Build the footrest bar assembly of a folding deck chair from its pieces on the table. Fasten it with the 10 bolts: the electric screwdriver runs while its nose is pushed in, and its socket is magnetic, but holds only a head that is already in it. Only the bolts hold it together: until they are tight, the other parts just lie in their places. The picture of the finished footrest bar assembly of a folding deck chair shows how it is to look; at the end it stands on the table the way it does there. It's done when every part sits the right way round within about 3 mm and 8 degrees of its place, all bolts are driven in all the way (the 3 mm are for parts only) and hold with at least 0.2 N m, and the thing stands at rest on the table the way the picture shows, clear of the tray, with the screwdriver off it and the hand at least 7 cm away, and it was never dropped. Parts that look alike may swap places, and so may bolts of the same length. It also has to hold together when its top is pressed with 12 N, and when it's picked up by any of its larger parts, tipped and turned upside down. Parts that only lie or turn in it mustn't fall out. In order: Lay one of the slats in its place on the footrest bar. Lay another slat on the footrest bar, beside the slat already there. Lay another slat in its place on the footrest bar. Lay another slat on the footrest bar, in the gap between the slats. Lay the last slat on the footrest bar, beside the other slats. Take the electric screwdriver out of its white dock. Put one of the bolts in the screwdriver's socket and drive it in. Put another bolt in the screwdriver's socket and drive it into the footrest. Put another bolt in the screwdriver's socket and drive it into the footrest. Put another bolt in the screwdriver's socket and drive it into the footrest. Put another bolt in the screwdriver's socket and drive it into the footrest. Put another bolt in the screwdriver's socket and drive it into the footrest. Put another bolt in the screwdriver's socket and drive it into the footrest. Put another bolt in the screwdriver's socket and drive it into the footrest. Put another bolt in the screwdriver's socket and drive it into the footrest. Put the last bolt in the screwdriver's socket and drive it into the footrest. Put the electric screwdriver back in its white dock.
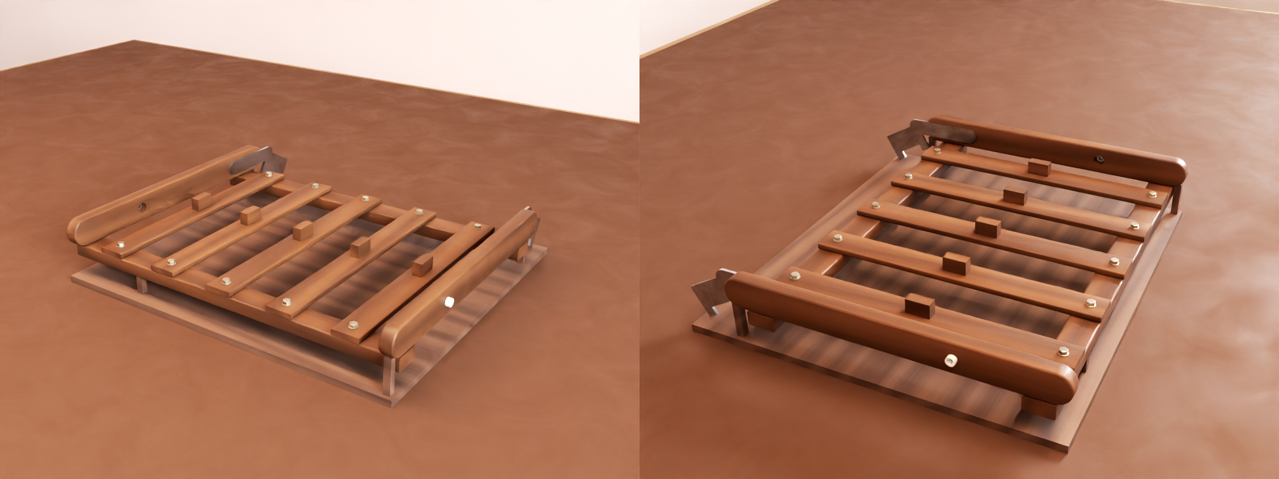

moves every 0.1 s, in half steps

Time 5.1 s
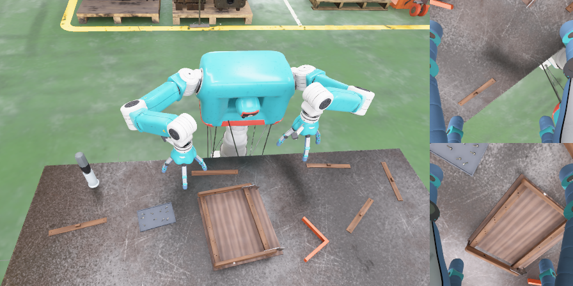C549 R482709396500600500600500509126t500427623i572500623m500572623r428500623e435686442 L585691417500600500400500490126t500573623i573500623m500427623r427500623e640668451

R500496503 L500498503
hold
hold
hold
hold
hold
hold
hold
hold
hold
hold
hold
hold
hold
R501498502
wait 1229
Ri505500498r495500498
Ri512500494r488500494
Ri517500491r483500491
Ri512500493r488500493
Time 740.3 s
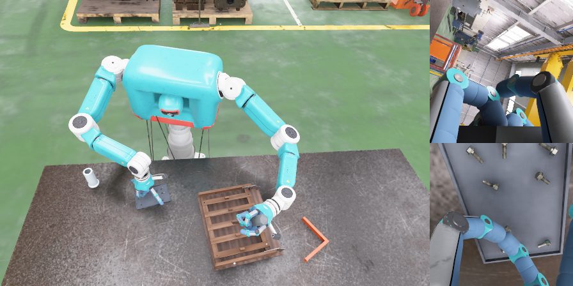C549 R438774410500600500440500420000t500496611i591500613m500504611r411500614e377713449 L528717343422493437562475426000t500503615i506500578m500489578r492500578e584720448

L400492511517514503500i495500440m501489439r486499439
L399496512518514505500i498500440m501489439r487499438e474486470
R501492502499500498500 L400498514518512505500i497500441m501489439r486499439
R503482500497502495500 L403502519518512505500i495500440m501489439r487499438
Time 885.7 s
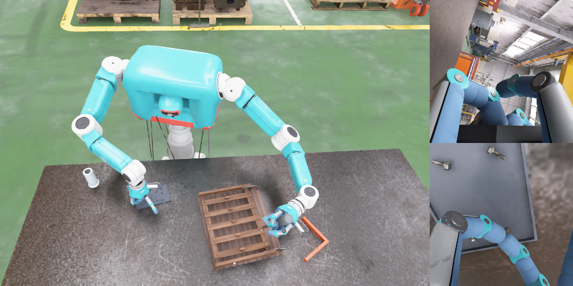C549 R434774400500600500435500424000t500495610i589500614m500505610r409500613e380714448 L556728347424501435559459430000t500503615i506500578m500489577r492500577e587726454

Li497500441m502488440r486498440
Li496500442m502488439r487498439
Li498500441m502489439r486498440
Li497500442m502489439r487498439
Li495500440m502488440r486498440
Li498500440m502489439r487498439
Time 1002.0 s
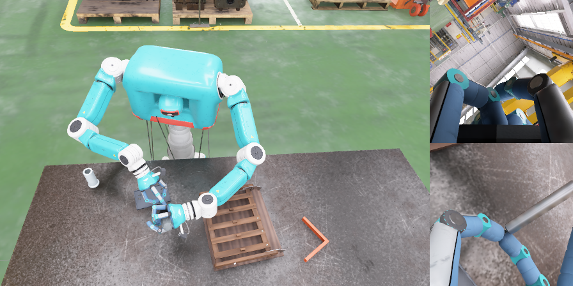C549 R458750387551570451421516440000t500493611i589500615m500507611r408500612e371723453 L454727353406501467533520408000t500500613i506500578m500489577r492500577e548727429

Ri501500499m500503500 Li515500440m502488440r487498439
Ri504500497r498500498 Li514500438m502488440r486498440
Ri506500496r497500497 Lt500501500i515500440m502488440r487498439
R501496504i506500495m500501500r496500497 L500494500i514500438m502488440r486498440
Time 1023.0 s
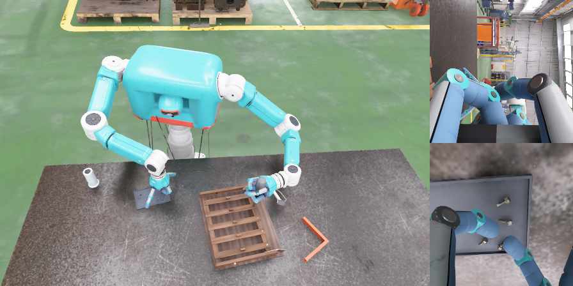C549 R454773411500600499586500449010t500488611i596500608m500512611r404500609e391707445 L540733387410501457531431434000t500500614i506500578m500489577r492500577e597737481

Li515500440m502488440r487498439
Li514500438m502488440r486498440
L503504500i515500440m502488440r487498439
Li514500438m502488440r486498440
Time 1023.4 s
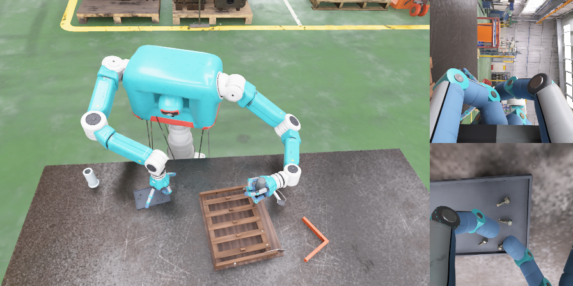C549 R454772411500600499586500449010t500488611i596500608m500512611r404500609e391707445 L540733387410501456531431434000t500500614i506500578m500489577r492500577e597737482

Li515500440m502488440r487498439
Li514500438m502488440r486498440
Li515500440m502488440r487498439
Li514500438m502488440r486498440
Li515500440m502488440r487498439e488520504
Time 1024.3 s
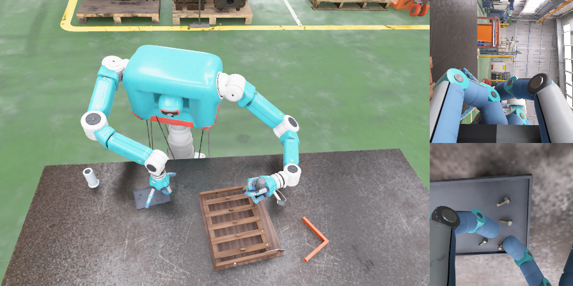C549 R454773411500600499586500449010t500488611i596500608m500512611r404500609e391707445 L540733387410501457531431434000t500500614i506500578m500489577r492500577e595739482

Li514500438m502488440r486498440
Li515500440m502488440r487498439
Li514500438m502488440r486498440
Li515500440m502488440r487498439
Li514500438m502488440r486498440
Li515500440m502488440r487498439
Li514500438m502488440r486498440
Li515500440m502488440r487498439
Li514500438m502488440r486498440
Li515500440m502488440r487498439
Li514500438m502488440r486498440
Li515500440m502488440r487498439
Li514500438m502488440r486498440
Li515500440m502488440r487498439
Li514500438m502488440r486498440
Li515500440m502488440r487498439
Li514500438m502488440r486498440
Lt500501500i515500440m502488440r487498439
Li514500438m502488440r486498440
Li515500440m502488440r487498439
Li514500438m502488440r486498440
Lt500499500i515500440m502488440r487498439
L501502502i514500438m502488440r486498440
L501498502i515500440m502488440r487498439
L504494499i514500438m502488440r486498440
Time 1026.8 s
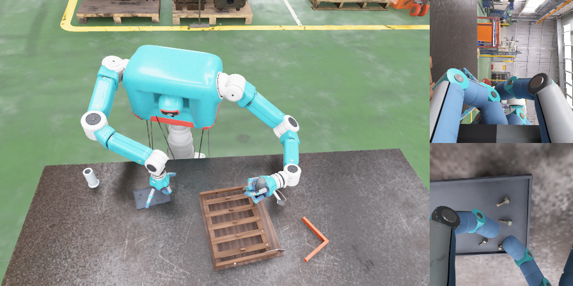C549 R454773411500600499586500449010t500488611i596500608m500512611r404500609e391707445 L539733387410501457531431434000t500500614i506500578m500489577r492500577e596738482

L505494497504500502500t500499499i515500440m502488440r487498439
L508494490509500506500i514500438m502488440r486498440
L510496483515500507500i515500440m502488440r487498439
L509496479516500506500i514500438m502488440r486498440
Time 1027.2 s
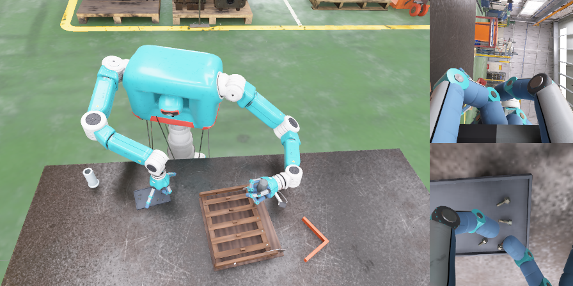C549 R454773411500600499586500449010t500488611i596500608m500512611r404500609e391707445 L541733384410501457533437430000t500499613i506500578m500489577r492500577e596737479

L508498480517500507500i515500440m502488440r487498439
L511498480516500509500i514500438m502488440r486498440
L511498480517500507500i515500440m502488440r487498439
L511498480517500507500i514500438m502488440r486498440
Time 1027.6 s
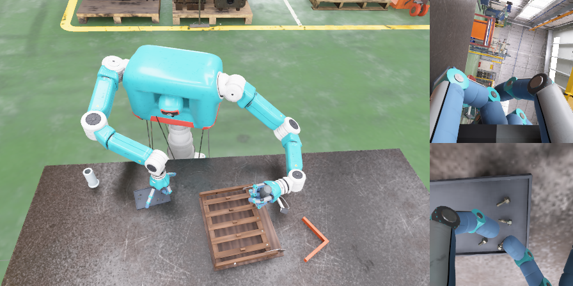C549 R454773411500600499586500449010t500488611i596500608m500512611r404500609e391707445 L543733380410501457537449422000t500499613i506500578m500489577r492500577e595736475

L511498480515500507500i515500440m502488440r487498439
L509490484513500505500i514500438m502488440r486498440
L505476489510500503500i515500440m502488440r487498439
L501464494506500501500i514500438m502488440r486498440
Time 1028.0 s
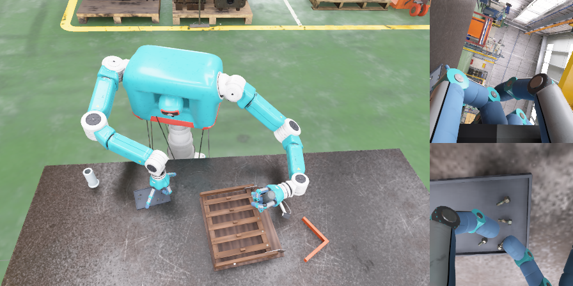C549 R454773411500600499586500449010t500488611i596500608m500512611r404500609e391707445 L545733376410500457539459418000t500499613i506500578m500489577r492500577e594734472

L498460501i515500440m502488440r487498439
L500470503i514500438m502488440r486498440
L501486502i515500440m502488440r487498439
Li514500438m502488440r486498440
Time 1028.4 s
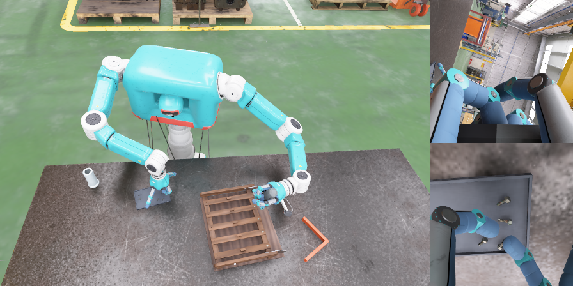C549 R454773411500600499586500449010t500488611i596500608m500512611r404500609e391707445 L545727375410500457540460417000t500499613i506500578m500489577r492500577e595731471

Li515500440m502488440r487498439
Li514500438m502488440r486498440
Li515500440m502488440r487498439
L500496503i514500438m502488440r486498440
Li515500440m502488440r487498439
Li514500438m502488440r486498440
Li515500440m502488440r487498439
Li514500438m502488440r486498440
Li515500440m502488440r487498439
Li514500438m502488440r486498440
Li515500440m502488440r487498439
Li514500438m502488440r486498440
Li515500440m502488440r487498439
Li514500438m502488440r486498440
Li515500440m502488440r487498439
Li514500438m502488440r486498440
Li515500440m502488440r487498439
Li514500438m502488440r486498440
Li515500440m502488440r487498439
Li514500438m502488440r486498440
Li515500440m502488440r487498439
Li514500438m502488440r486498440
Li515500440m502488440r487498439
Li514500438m502488440r486498440
Li515500440m502488440r487498439
Li514500438m502488440r486498440
Li515500440m502488440r487498439
Li514500438m502488440r486498440
Li515500440m502488440r487498439
Li514500438m502488440r486498440
Li515500440m502488440r487498439
Li514500438m502488440r486498440
Li515500440m502488440r487498439
Li514500438m502488440r486498440
Li515500440m502488440r487498439
Li514500438m502488440r486498440
Li515500440m502488440r487498439
Li514500438m502488440r486498440
Li515500440m502488440r487498439
Li514500438m502488440r486498440
Li515500440m502488440r487498439
Li514500438m502488440r486498440
Li515500440m502488440r487498439
Li514500438m502488440r486498440
Li515500440m502488440r487498439
Li514500438m502488440r486498440
Li515500440m502488440r487498439
Li514500438m502488440r486498440
Li515500440m502488440r487498439
Li514500438m502488440r486498440
Li515500440m502488440r487498439
Li514500438m502488440r486498440
Li515500440m502488440r487498439
Li514500438m502488440r486498440
Li515500440m502488440r487498439
Li514500438m502488440r486498440
Li515500440m502488440r487498439
Li514500438m502488440r486498440
Li515500440m502488440r487498439
Li514500438m502488440r486498440
Li515500440m502488440r487498439
Li514500438m502488440r486498440
Li515500440m502488440r487498439
Li514500438m502488440r486498440
Lt500501500i515500440m502488440r487498439
Li514500438m502488440r486498440
Li515500440m502488440r487498439
Li514500438m502488440r486498440
Lt500499500i515500440m502488440r487498439
Li514499438m502488440r486498440
Li515500440m502488440r487498439
Li514499438m502488440r486498440
Lt500499500i515500440m502488440r487498439
Li514499438m502488440r486498440
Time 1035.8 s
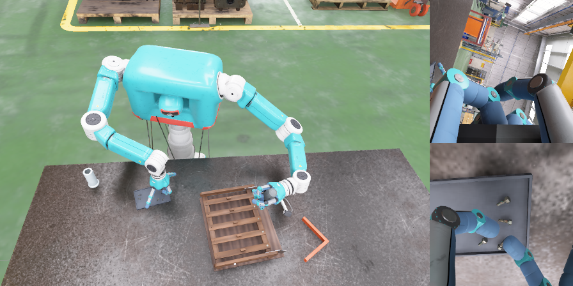C549 R454773411500600499586500449010t500488611i596500608m500512611r404500609e391707445 L545728375410500457539460417000t500500613i506500578m500489577r492500577e595731471

Li515500440m502488440r487498439
Li514499438m502488440r486498440
Li515500440m502488440r487498439
Li514499438m502488440r486498440
Li515500440m502488440r487498439
Lt500501500i514499438m502488440r486498440
Li515500440m502488440r487498439
Li514499438m502488440r486498440
Li515500440m502488440r487498439
Li514499438m502488440r486498440
Li515500440m502488440r487498439
Li514499438m502488440r486498440
Li515500440m502488440r487498439
Li514499438m502488440r486498440
Li515500440m502488440r487498439
Lt500499500i514499438m502488440r486498440
Li515500440m502488440r487498439
Li514499438m502488440r486498440
Li515500440m502488440r487498439
Li514499438m502488440r486498440
Li515500440m502488440r487498439
Li514499438m502488440r486498440
Li515500440m502488440r487498439
Li514499438m502488440r486498440
Lt500501500i515500440m502488440r487498439
Li514499438m502488440r486498440
Li515500440m502488440r487498439
Li514499438m502488440r486498440
Li515500440m502488440r487498439
Li514499438m502488440r486498440
Lt500499500i515500440m502488440r487498439
Li514499438m502488440r486498440
Li515500440m502488440r487498439
Li514499438m502488440r486498440
Li515500440m502488440r487498439
Li514499438m502488440r486498440
Li515500440m502488440r487498439
Li514499438m502488440r486498440
Li515500440m502488440r487498439
Li514499438m502488440r486498440
Li515500440m502488440r487498439
Li514499438m502488440r486498440
Li515500440m502488440r487498439
Li514499438m502488440r486498440
Lt500501500i515500440m502488440r487498439
Li514499438m502488440r486498440
Li515500440m502488440r487498439
Li514499438m502488440r486498440
Li515500440m502488440r487498439
Lt500499500i514499438m502488440r486498440
Li515500440m502488440r487498439
Li514499438m502488440r486498440
Li515500440m502488440r487498439
Li514499438m502488440r486498440
Li515500440m502488440r487498439
Li514499438m502488440r486498440
Li515500440m502488440r487498439
Li514499438m502488440r486498440
Li515499440m502488440r487498439
Li514499438m502488440r486498440
Li515499440m502488440r487498439
Li514499438m502488440r486498440
Li515499440m502488440r487498439
Li514499438m502488440r486498440
Li515499440m502488440r487497439
Li514499438m502488440r486498440
Li515499440m502488440r487497439
Li514499438m502488440r486498440
Li515499440m502488440r487497439
Li514499438m502488440r486498440
R501502502 Li515499440m502488440r487497439
R501510502500502500500 Li514499438m502488440r486498440
R500516503 Li515499440m502488440r487497439
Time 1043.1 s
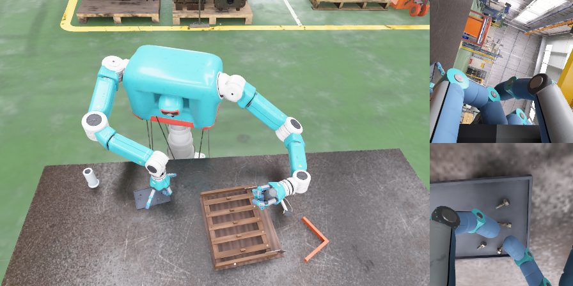C549 R454775411500600499586500448010t500488611i596500608m500512611r404500609e391708446 L545728375410500457539460417000t500500614i506500578m500489577r492500577e595731471

R500518503500502500500 Li514499438m502488440r486498440
R501514502500502500500 Li515499440m502488440r487497439
R501508502 Li514499438m502488440r486498440
R500504503 Li515499440m502488440r487497439
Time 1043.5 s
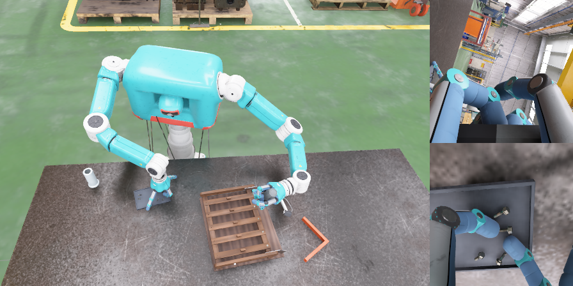C549 R454778411500600499585500448010t500488611i596500608m500512611r404500609e392710446 L545728375410500457539460417000t500500614i506500578m500489577r492500577e595731471

Li514499438m502488440r486498440
Li515499440m502488440r487497439
Li514499438m502488440r486498440
Li515499440m502488440r487497439
Li514499438m502488440r486498440
Rm500501501 Li515499440m502488440r487497439
Rt500499501 Li514499438m502488440r486498440
Li515499440m502488440r487497439
Li514499438m502488440r486498440
Li515499440m502488440r487497439
R500500503m500502501 Li514499438m502488440r486498440
Rt500501501m500500501 Lt500501500i515499440m502488440r487497439
Rt500504501m500496501 Li514499438m502488440r486498440
Li515499440m502488440r487497439
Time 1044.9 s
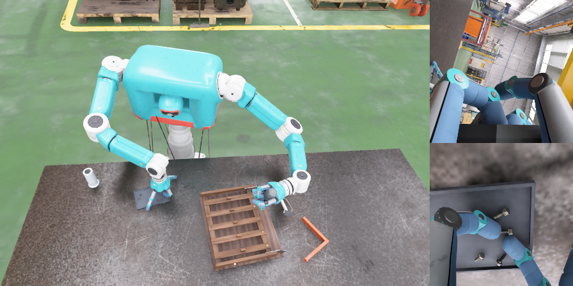C549 R454778411500600499585500448006t500491611i596500608m500510611r404500609e392710446 L545728376410500457539460417000t500501614i506500578m500489577r492500577e595731471

Rt500505500m500495500 Li514499438m502488440r486498440
Rt500505500m500495500 Lt500499500i515499440m502488440r487497439
Rm500495500 Li514499438m502488440r486498440
Rt500502498i499500501m500496497 Li515499440m502488440r487497439
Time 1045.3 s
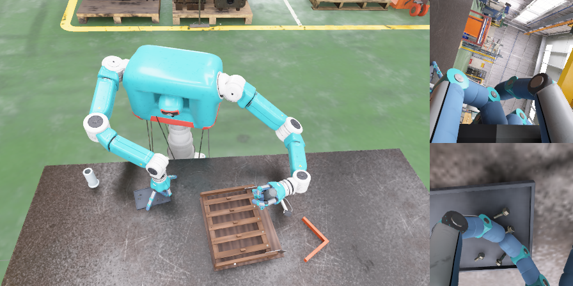C549 R454778411500600499585500448000t500495611i596500608m500506611r404500609e392710446 L545728376410500457539460417000t500500614i506500578m500489577r492500577e595731471

Ri496500503m500495496r502500502 Li514499438m502488440r486498440
Ri495500504r503500503 Li515499440m502488440r487497439
Ri495500504m500496497 Li514499438m502488440r486498440
Li515499440m502488440r487497439
R498496501i497500502 Li514499438m502488440r486498440
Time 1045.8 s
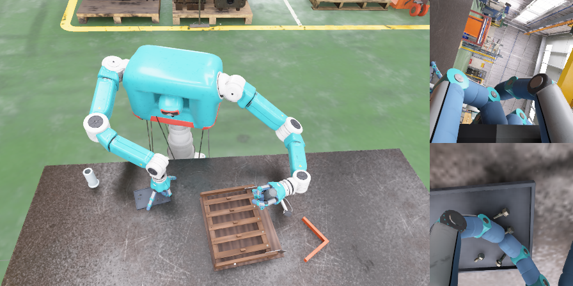C549 R454778411500600499585500448000t500494610i591500612m500506610r407500611e392710446 L545728376410500457539460417000t500500614i506500577m500489577r492500577e595731471

R498490501r501500501 Li515499440m502488440r487497439
R498482501 Li514499438m502488440r486498440
R500476503t500503498i498500501m500495496r501500501 Li515499440m502488440r487497439
R500476503t500504498i498500502m500494496r501500501 Li514499438m502488440r486498440
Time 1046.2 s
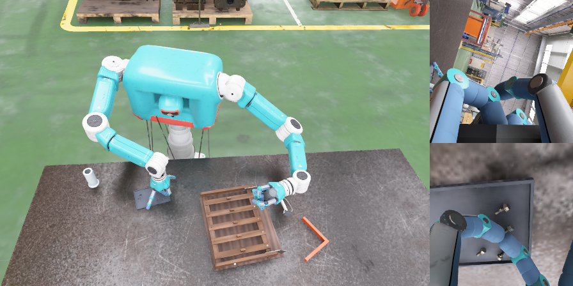C549 R454776411500600499585500448000t500494610i589500614m500506610r408500612e391709446 L545728375410500457539460417000t500500614i506500577m500489577r492500577e595731471

R500478503t500505497m500493495r502500501 Li515499440m502488440r487497439
Ri498500502m500492494r502500501e499488498 Li514499438m502488440r486498440
R501492502t500506496i496500502m500490493r502500501 Li515499440m502488440r487497439
Rt500506495m500490492r505500503 Li514499438m502488440r486498440
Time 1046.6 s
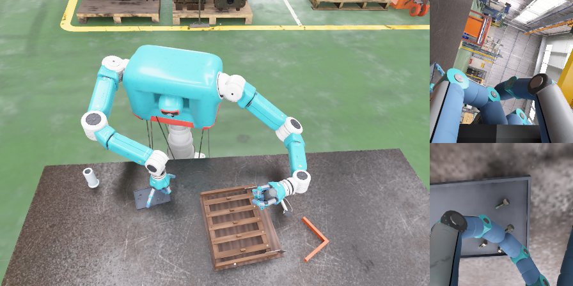C549 R454773411500600499585500448000t500495610i586500616m500506611r410500614e391706445 L545728375410500457539460417000t500500614i506500577m500489577r492500577e595731471

Rt500507495i496500502m500489492r506500504 Li515499440m502488440r487497439
Rt500508494i497500502m500488490 Li514499438m502488440r486498440
Rm500487490r505500503 Li515499440m502488440r487497439
Rt500508493i497500502m500486489r505500503 Li514499438m502488440r486498440
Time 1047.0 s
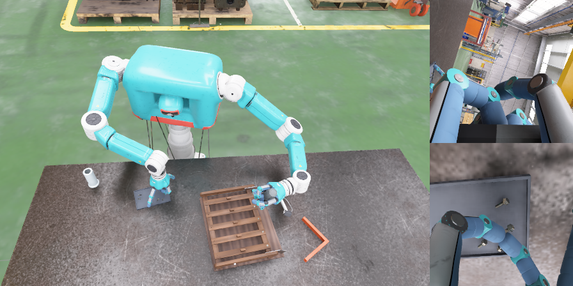C549 R454773411500600499585500448000t500495611i582500618m500506611r416500617e391707445 L545728375410500457539460417000t500500614i506500577m500489577r492500577e595731471

Rt500509493i497500502m500485488r505500503 Li515499440m502488440r487497439
Rt500509492i496500502m500485487r504500502 Li514499438m502488440r486498440
Rt500510492i496500502m500484486r504500502 Li515499440m502488440r487497439
Rt500510491 Li514499438m502488440r486498440
Ri497500501r503500501 Li515499440m502488440r487497439
Li514499438m502488440r486498440
Rr502500501 Li515499440m502488440r487497439
Li514499438m502488440r486498440
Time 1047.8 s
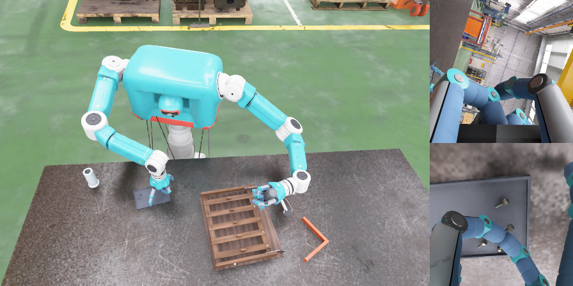C549 R454773412500600499585500448000t500495611i575500621m500506611r424500622e391707445 L545728375410500457539460417000t500500614i506500577m500489577r492500577e595731471

Li515499440m502488440r487497439
Li514499438m502488440r486498440
Li515499440m502488440r487497439
Li514499438m502488440r486498440
Rm500484485 Li515499440m502488440r487497439
Li514499438m502488440r486498440
Li515499440m502488440r487497439
Li514499438m502488440r486498440
Li515499440m502488440r487497439
Li514499438m502488440r486498440
Li515499440m502488440r487497439
Li514499438m502488440r486498440
Li515499440m502488440r487497439
Li514499438m502488440r486498440
Li515499440m502488440r487497439
Li514499438m502488440r486498440
Li515499440m502488440r487497439
Li514499438m502488440r486498440
Li515499440m502488440r487497439
Li514499438m502488440r486498440
Li515499440m502488440r487497439
Li514499438m502488440r486498440
Li515499440m502488440r487497439
Li514499438m502488440r486498440
Li515499440m502488440r487497439
Li514499438m502488440r486498440
Li515499440m502488440r487497439
Rt500510492 Li514499438m502488440r486498440
Li515499440m502488440r487497439
Li514499438m502488440r486498440
Li515499440m502488440r487497439
Li514499438m502488440r486498440
Li515499440m502488440r487497439
Li514499438m502488440r486498440
Li515499440m502488440r487497439
Li514499438m502488440r486498440
Li515499440m502488440r487497439
Li514499438m502488440r486498440
Li515499440m502488440r487497439
Li514499438m502488440r486498440
Li515499440m502488440r487497439
Li514499438m502488440r486498440
Rm500483485 Li515499440m502488440r487497439
Li514499438m502488440r486498440
Li515499440m502488440r487497439
Li514499438m502488440r486498440
Li515499440m502488440r487497439
Li514499438m502488440r486498440
Li515499440m502488440r487497439
Li514499438m502488440r486498440
Li515499440m502488440r487497439
Li514499438m502488440r486498440
Li515499440m502488440r487497439
Li514499438m502488440r486498440
Li515499440m502488440r487497439
Li514499438m502488440r486498440
Li515499440m502488440r487497439
Li514499438m502488440r486498440
Li515499440m502488440r487497439
Rm500483484 L500494503i514499438m502488440r486498440
L497490502i515499440m502488440r487497439
R498496501499502498500 L490484500503500500500i514499438m502488440r486498440
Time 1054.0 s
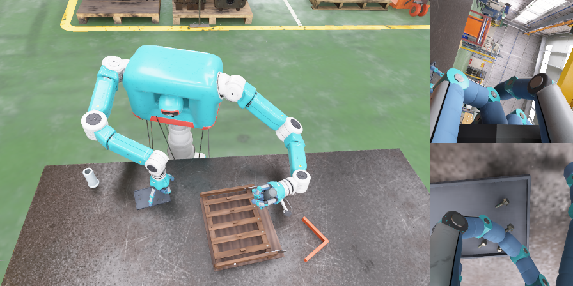C549 R454773411500600499585500448000t500495611i575500621m500506611r425500622e391707445 L544727375410500457540460417000t500500614i506500577m500489577r492500577e595731471

R500494500498506497500 L475478496506500501500i515499440m502488440r487497439
R499492498498514494500 L458472488508502501500i514499438m502488440r486498440
R499488496496526488500 L437470483511502505500i515499440m502488440r487497439
R498484494493538483500 L420472480513502505500i514499438m502488440r486498440
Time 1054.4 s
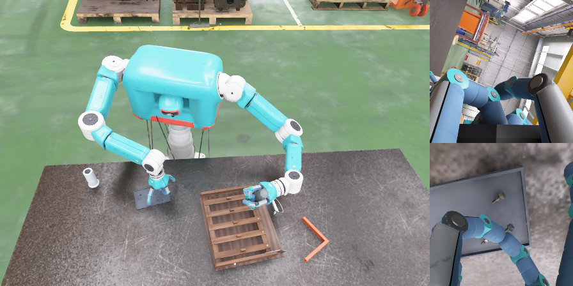C549 R454772410506600496576493436000t500495611i575500621m500506611r425500622e388707446 L533723372409500458540467414000t500500614i506500577m500489577r492500577e594730467

R495480493492550479500 L410474480516502506500i515499440m502488440r487497439
R494478492493560473500 L406476481518502505500i514499438m502488440r486498440
R496476491495562469500 L403482480518502505500i515499440m502488440r487497439
R496476491499562467500e450512513 L402486478519502506500i514499438m502488440r486498440
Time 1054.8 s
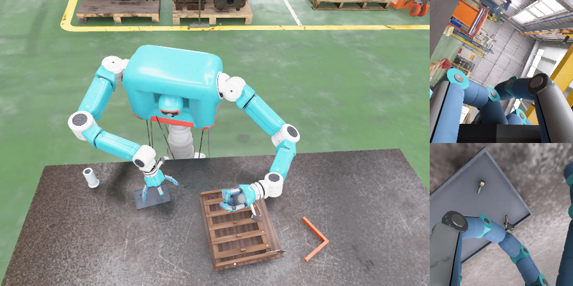C549 R453768408523596486538478410000t500495611i575500621m500506611r425500622e378709447 L512719367408500460539481410000t500500614i506500577m500489577r492500577e588728457

R496476491502562464500 L399490478519504506500i515499440m502488440r487497439
R496476491504560463500 L397494479519504506500i514499438m502488440r486498440
R494476492505558462500 L397496479519502506500i515499440m502488440r487497439
R494478492509558460500 L399498481521502505500i514499438m503488440r486498440
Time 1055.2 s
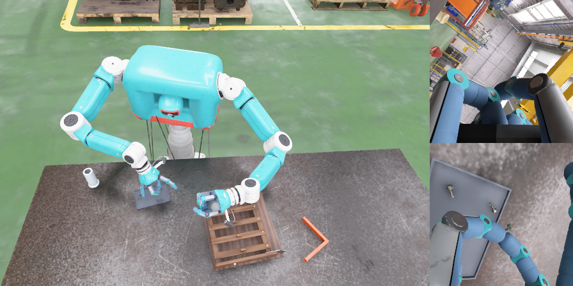C549 R453763405541588475488478403000t500495611i576500621m500506611r425500622e368714451 L490719361407500463537496407000t500500614i506500577m500489577r492500577e578727445

R497478492512556458500 L397504479519502503500i515499440m503488440r487497439
R496480491515554455500 L398510476518502505500i514499438m503488440r486498440
R498480490518552456500e474538526 L401516477518502505500i515499440m503488440r487497439
R499480488518548456500 L406520478518502505500i514499438m503488440r486498440
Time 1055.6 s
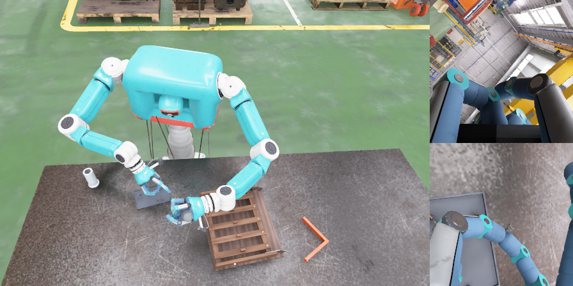C549 R452759402556575465446501416000t500495611i576500621m500506611r425500622e361723457 L467722356406500465535510407000t500500614i506500577m500489577r492500577e562727434

R502480486516540460500 L419520481515502504500i515499440m503488440r487497439
R504482485515532465500 L432520487512502504500i514499438m503488440r486498440
R509484484510522476500 L454514493510500500500i515499440m503488440r487497439
R510490486507514485500 L472506498507500500500i514499438m503488440r486498440
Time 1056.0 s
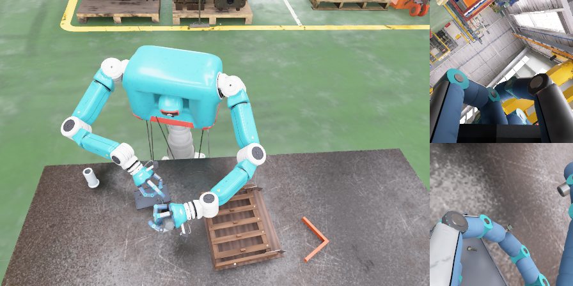C549 R454755398564565459432523430000t500495611i576500621m500506611r425500622e360730460 L454726352406500466533519408000t500500614i506500577m500489577r492500577e548729429

R509492489 L487498499i515499440m503488440r487497439
R509496491500502497500 Li514499438m503488440r486498440
R507496495 Li515499440m503488440r487497439
Li514499438m503488440r486498440
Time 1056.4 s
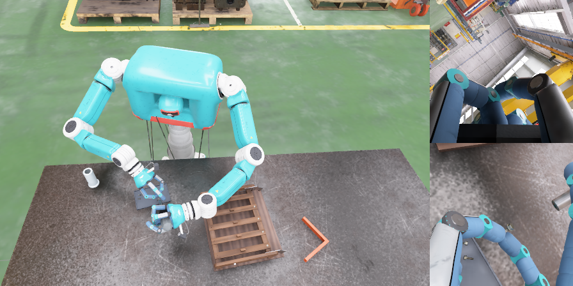C549 R455755396564564459431525432000t500495611i576500621m500506611r425500622e362730460 L453727352406500466533520408000t500500614i506500577m500489577r492500577e546729429

Li515499440m503488440r487497439
Li514499438m503488440r486498440
Li515499440m503488440r487497439
Li514499438m503488440r486498440
Li515499440m503488440r487497439
Li514499438m503488440r486498440
Lt500501500i515499440m503488440r487497439
Li514499438m503488440r486498440
Li515499440m503488440r487497439
Li514499438m503488440r486498440
Lt500499500i515499440m503488440r487497439
Li514499438m503488440r486498440
Li515499440m503488440r487497439
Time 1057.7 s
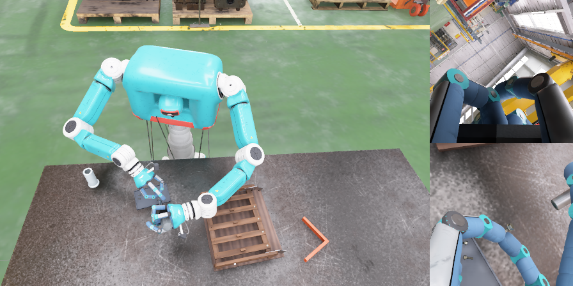C549 R455755396564564459431525432000t500495611i576500621m500506611r425500622e362730460 L453727352406500466533520408000t500500614i506500577m500489577r492500577e547729429

Li514499438m503488440r486498440
Li515499440m503488440r487497439
Li514499438m503488440r486498440
Lt501499499i515499440m503488440r487497439
Rt500509492 Li514499438m503488440r486498440
Li515499440m503488440r487497439
Li514499438m503488440r486498440
Li515499440m503488440r487497439
Li514499438m503488440r486497440
Li515499440m503488440r487497439
Li514499438m503488440r486497440
Li515499440m503488440r487497439
Li514499438m503488440r486497440
Li515499440m503488440r487497439
Li514499438m503488440r486497440
Li515499440m503488440r487497439
Li514499438m503488440r486497440
Li515499440m503488440r487497439
Li514499438m503488440r486497440
Li515499440m503488440r487497439
Li514499438m503488440r486497440
Li515499440m503488440r487497439
Li514499438m503488440r486497440
Li515499440m503488440r487497439
Li514499438m503488440r486497440
Li515499440m503488440r487497439
Li514499438m503488440r486497440
Li515499440m503488440r487497439
Li514499438m503488440r486497440
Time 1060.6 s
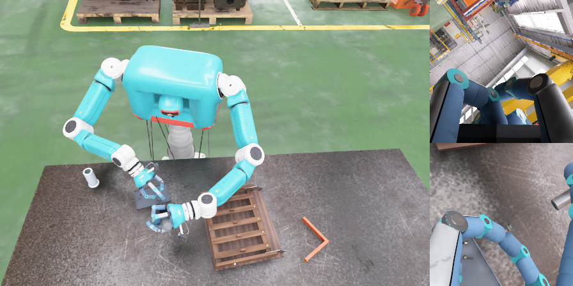C549 R455755396564564459431525432000t500495611i576500621m500506611r425500622e362730460 L453727352406500466533520408000t500499613i506500577m500489577r492500577e547729429

Li515499440m503488440r487497439
Li514499438m503488440r486497440
Lt501500500i515499440m503488440r487497439
Li514499438m503488440r486497440
Li515499440m503488440r487497439
Li514499438m503488440r486497440
Li515499440m503488440r487497439
Li514499438m503488440r486497440
Li515499440m503488440r487497439
Li514499438m503488440r486497440
Li515499440m503488440r487497439
Rm500483483 Li514499438m503488440r486497440
Li515499440m503488440r487497439
Li514499438m503488440r486497440
Li515499440m503488440r487497439
Li514499438m503488440r486497440
Li515499440m503488440r487497439
Li514499438m503488440r486497440
Li515499440m503488440r487497439
Li514499438m503488440r486497440
Li515499440m503488440r487497439
Li514499438m503488440r486497440
Li515499440m503488440r487497439
Li514499438m503488440r486497440
Li515499440m503488440r487497439
Li514499438m503488440r486497440
R502494496 Lt501501500i515499440m503488440r487497439
R502488486 Li514499438m503488440r486497440
R504484478 Li515499440m503488440r487497439
R504484478 Li514499438m503488440r486497440
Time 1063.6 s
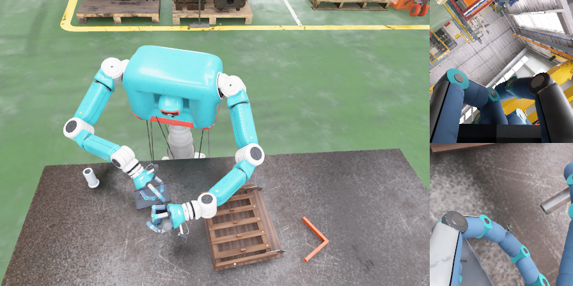C549 R456754393564564459431525432000t500495611i576500621m500506611r425500622e364729458 L453727352406500466533520408000t500500613i506500577m500489577r492500577e547729429

R505484479 Lt501499500i515499440m503488440r487497439
R505484482 Li514499438m503488440r486497440
R504484485 Li515499440m503488440r487497439
R503488490 Li514499438m503488440r486497440
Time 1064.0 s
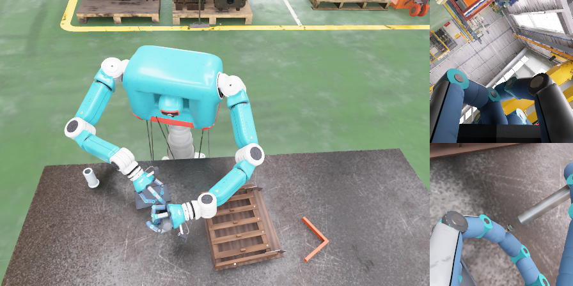C549 R457751389564564459431525432000t500495611i576500621m500506611r425500622e366726456 L453727352406500466533520408000t500500613i506500577m500489577r492500577e547729429

R504492495 Li515499440m503488440r487497439
R503492498 Li514499438m503488440r486497440
R502494499 Li515499440m503488440r487497439
R500498497 Li514499438m503488440r486497440
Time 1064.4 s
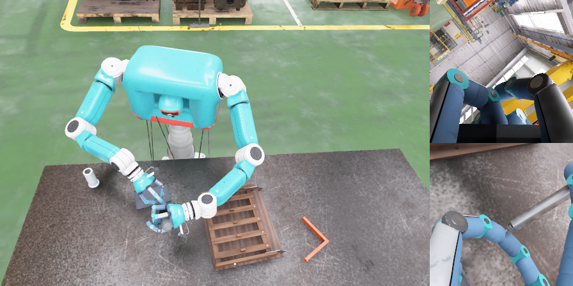C549 R457750388564565459431525432000t500495611i576500621m500506611r425500622e367726455 L453727352406500466533520408000t500500613i506500577m500489577r492500577e547729429

R500498497 Li515499440m503488440r487497439
R500498497 Li514499438m503488440r486497440
R502498499502500503500 Li515499440m503488440r487497439
R501496502509498506500 Li514499438m503488440r486497440
